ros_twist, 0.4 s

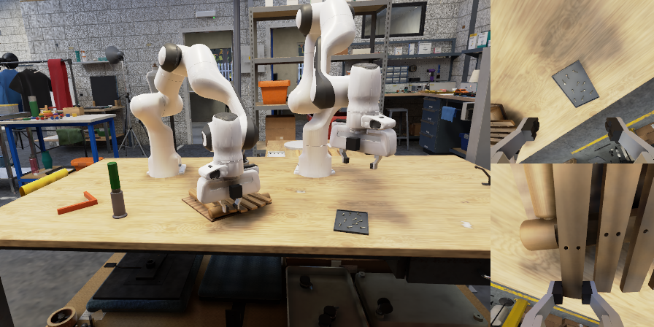R 582 47 55, 0 0 -100, -57 82 0, 20. L 519 440 180, 0 0 -100, 71 71 0, 80. Camera 1460 198 436, -96 -11 -26, -10 99 -4

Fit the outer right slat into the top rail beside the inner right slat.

right_twist: {linear: {x: -0.012, y: -0.003, z: -0.011}, angular: {x: 0.00, y: 0.00, z: 0.00}}
right_gripper: {position: 0.000}
left_twist: {linear: {x: 0.000, y: 0.000, z: 0.000}, angular: {x: 0.00, y: 0.00, z: 0.00}}
left_gripper: {position: 0.080}
